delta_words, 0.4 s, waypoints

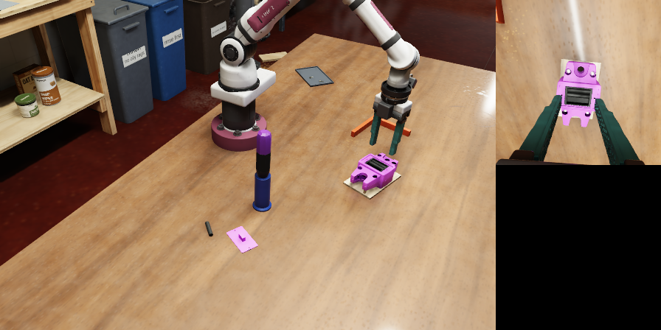R 352 660 949, -1 100 0, 67 0 -74, 49. Camera 1528, 0 61 79, 100 0 0

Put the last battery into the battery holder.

R left 25 up 6 near 39 cw 2 open 10
